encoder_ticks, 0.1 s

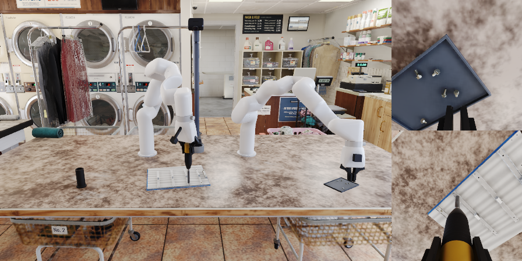R joints 78 24 -56 103 28 69 48, 507 -45 195, -9 8 -99, -58 -82 -2, 36. L joints -32 40 -18 94 31 44 107, 513 766 52, 21 -2 -98, 11 99 0, 8. Camera 1715 -6 627, -96 0 -27, 0 100 0
2935,2318,1412,3216,2363,2832,2591,36,1688,2500,1847,3123,2395,2544,3269,8

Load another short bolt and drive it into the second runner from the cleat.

2934,2318,1413,3216,2363,2832,2590,1,1688,2500,1847,3123,2395,2544,3269,9
